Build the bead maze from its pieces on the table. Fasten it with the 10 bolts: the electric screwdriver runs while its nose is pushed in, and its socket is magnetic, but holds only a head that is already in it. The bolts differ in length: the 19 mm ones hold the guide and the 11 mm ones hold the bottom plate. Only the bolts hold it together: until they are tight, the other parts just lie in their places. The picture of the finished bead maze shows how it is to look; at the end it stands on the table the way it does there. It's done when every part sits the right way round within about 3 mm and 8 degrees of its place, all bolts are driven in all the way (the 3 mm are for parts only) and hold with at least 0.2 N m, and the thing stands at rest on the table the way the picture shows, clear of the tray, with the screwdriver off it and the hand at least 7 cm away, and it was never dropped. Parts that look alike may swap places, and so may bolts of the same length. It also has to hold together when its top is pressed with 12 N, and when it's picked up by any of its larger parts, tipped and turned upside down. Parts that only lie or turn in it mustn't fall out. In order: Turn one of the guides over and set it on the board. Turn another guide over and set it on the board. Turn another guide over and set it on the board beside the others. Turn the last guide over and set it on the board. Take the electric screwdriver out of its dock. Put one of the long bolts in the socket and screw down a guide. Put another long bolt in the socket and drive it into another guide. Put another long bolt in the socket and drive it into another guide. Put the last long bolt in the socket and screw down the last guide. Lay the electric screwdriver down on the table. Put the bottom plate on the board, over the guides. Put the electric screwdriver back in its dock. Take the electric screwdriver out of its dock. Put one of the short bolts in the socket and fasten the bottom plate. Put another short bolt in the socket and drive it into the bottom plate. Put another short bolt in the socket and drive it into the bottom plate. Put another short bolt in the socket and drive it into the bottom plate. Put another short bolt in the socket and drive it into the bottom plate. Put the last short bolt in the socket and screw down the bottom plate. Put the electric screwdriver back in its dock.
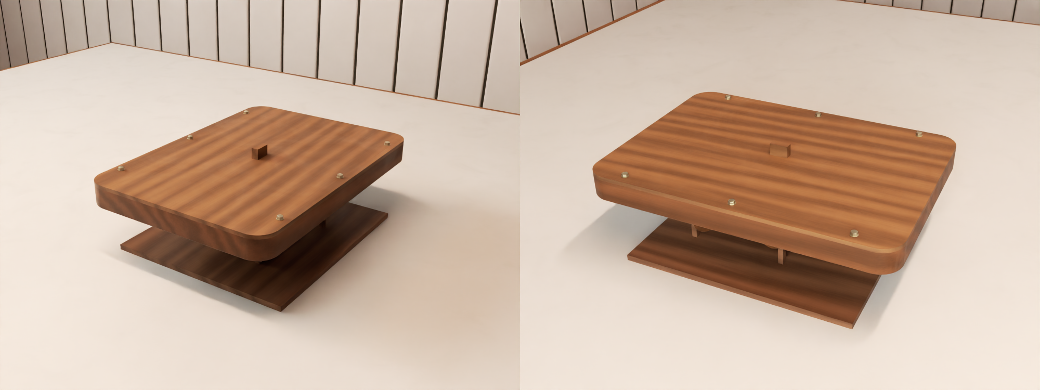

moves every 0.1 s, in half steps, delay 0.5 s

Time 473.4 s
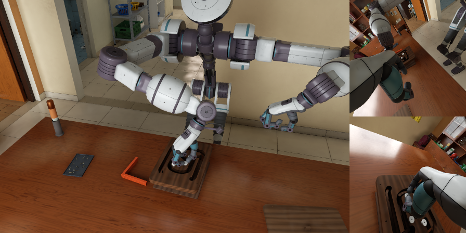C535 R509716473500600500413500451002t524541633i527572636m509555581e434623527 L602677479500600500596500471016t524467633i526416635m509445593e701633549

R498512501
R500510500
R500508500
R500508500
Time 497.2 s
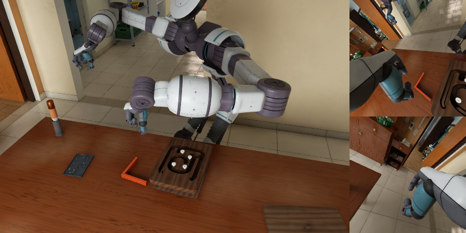C535 R366676633500600500408500540016t524533633i526584635m509554592e405622737 L459675481499600495559496419016t524467633i526416635m509445593e582629463

L393490542e401484513
Re500508500 L399500545
L398488546498498504500e403484522
L399490552
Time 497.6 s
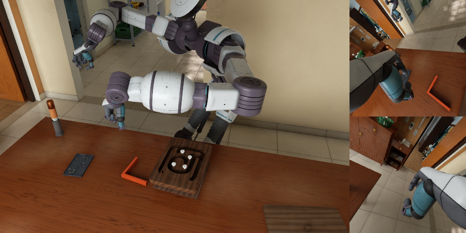C535 R366676633500600500408500540016t524533633i526584635m509554592e405620737 L436673486498600493560496420016t524467633i526416635m509445593e561626462

L405504555
L405498555
L404498556501498503500
L406498560
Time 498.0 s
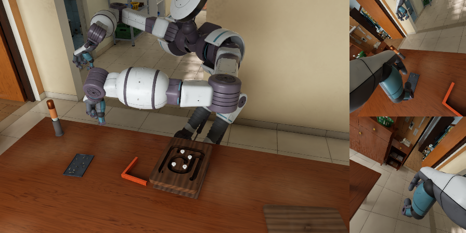C535 R366677633500600500408500540016t524533633i526584635m509554592e405622737 L415673494498600493559495420016t524467633i526416635m509445593e540624464

L407498563
L410498566501500503500
L411500569
L412500572501498503500e416494558
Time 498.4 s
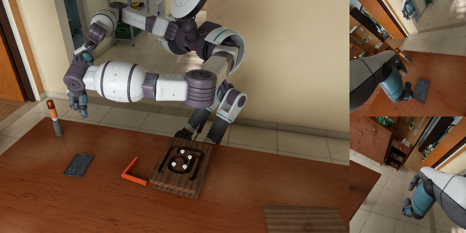C535 R366676633500600500408500540016t524533633i526584635m509554592e405621737 L395671505497600492560496420016t524467633i526416635m509445593e520623470

Re502500501 L413500573502498501500
L417502574
L417496574504500502500
L422508577504500500500
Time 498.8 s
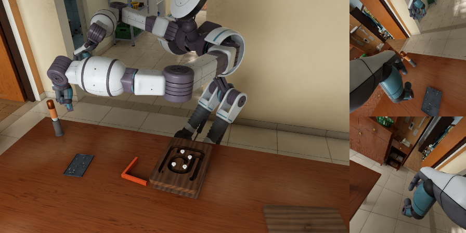C535 R366676633500600500408500540016t524533633i526584635m509554592e405621737 L376671518497600494561497421016t524467633i526416635m509445593e501623480

L422508577504498500500
L423506580503498499500
L425506581503498499500
L435508575501500498500
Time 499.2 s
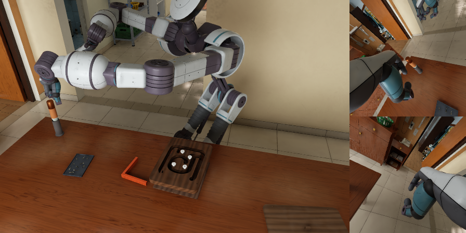C535 R366676633500600500408500540016t524533633i526584635m509554592e405621737 L358670532497600495561498421016t524467633i526416635m509445593e483621494

L448514561501500498500
L466518541
L481518520
L494510504
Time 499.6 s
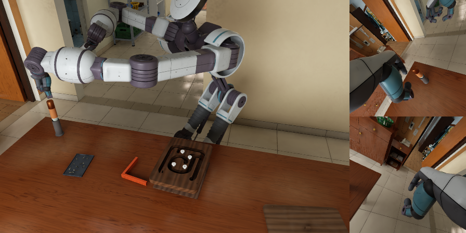C535 R366676633500600500408500540016t524533633i526584635m509554592e405621737 L342671548498600498562500421016t524467633i526416635m509445593e467624511

L498504499
hold
hold
hold
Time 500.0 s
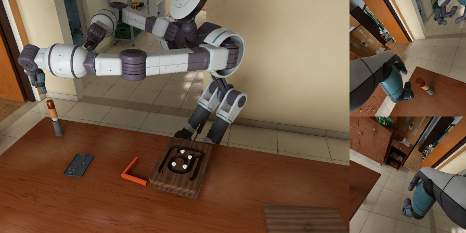C535 R366676634500600500408500540016t524533633i526584635m509554592e405621737 L331673562500600500562500421016t524467633i526416635m509445593e455626530

hold
hold
hold
hold
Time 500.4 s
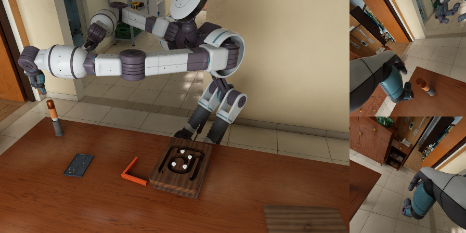C535 R367676633500600500408500540016t524533633i526584635m509554592e405621737 L331675562500600500562500421016t524467633i526416635m509445593e455627532

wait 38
Lt501504505i500494508m499500507
Lt501515516i501479518m498496527
Lt501529520i505464518m498468552
Lt500536514i505464509m501438553
Lt497531504i503477501m502430533
Lt497518498i504491499m502461510
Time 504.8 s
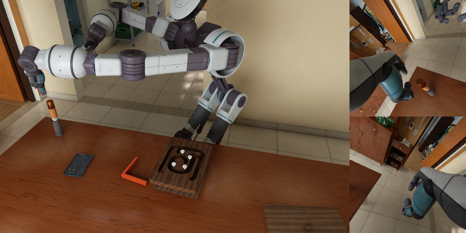C535 R366676633500600500408500540016t524533633i526584635m509554592e405621737 L331675562500600499562500421016t524467633i526416635m509445593e455627532

Lt497508498i504497500m501479500
Lt499503499
Lm500494499
hold
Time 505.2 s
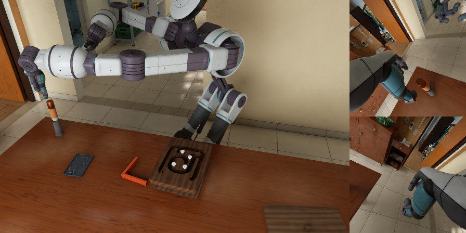C535 R366676633500600500408500540016t524533633i526584635m509554592e405621737 L331675562500600499562500421076t525495654i529380655m507418645e455627532

hold
hold
hold
hold
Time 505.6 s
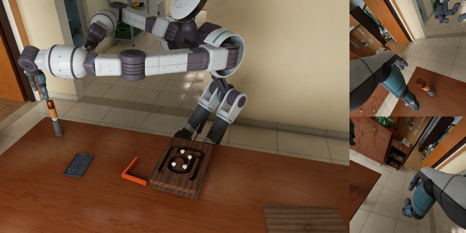C535 R366676633500600500408500540016t524533633i526584635m509554592e405621737 L331675562500600499562500421119t522513652i533371654m509372655e455627532

Lt500495501i500501500m500501500
L504506502t500491501i500504500m500505500
L506512505t500489501i500507500m500508500
L512526511499500497500t500489500i500507499m500510500
L517538515497500496500t500489500m500510500
L520554514496500495500t500489500i500506499m500511500
L517562511t500489500i500507500m500511500
L512568508498500499500t500493500i500510500m500511500
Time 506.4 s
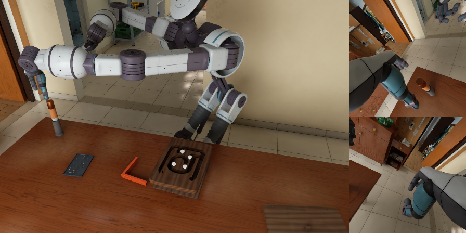C535 R366676633500600500408500540016t524533633i526584635m509554592e405621737 L331675562500600499562500421114t522509653i533376656m509371654e455627531

L505568503498500499500t500495500i500511500m500511500
L503568499t500496500i500510500m500505500
L500570500t500496500i500504500m500505500
L500566500t499500500i501500500m500501500
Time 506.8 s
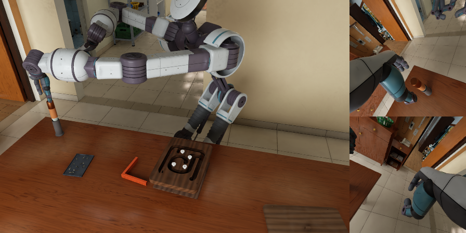C535 R366676633500600500408500540016t524533633i526584635m509554592e405621737 L334682565502600497562497422090t522495653i533384655m509384654e457629527

L500560500t500497500i500501500m500503500
L500546500t500495500i500503500m500503500
L499532502
L499516502t500501500i500501500m500499500
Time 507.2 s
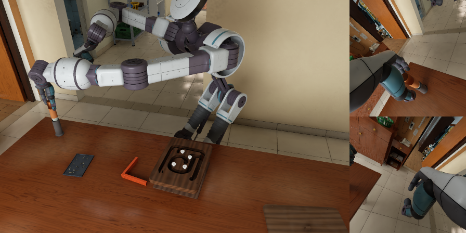C535 R366676633500600500408500540016t524533633i526584635m509554592e405621737 L336696565503600496562495422069t522487653i533397655m509397654e457636526

Lm500499500
L500502500
hold
Li500499500
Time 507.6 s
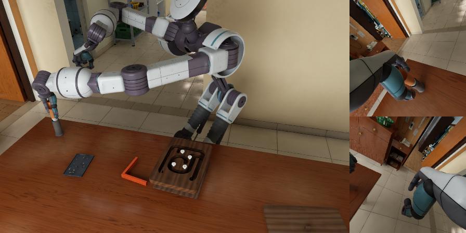C535 R366676633500600500408500540016t524533633i526584635m509554592e405621737 L335709565503600496562495422064t522484653i533399655m509400654e457643526

hold
L500504500
L500506500
L500508500
L499508502
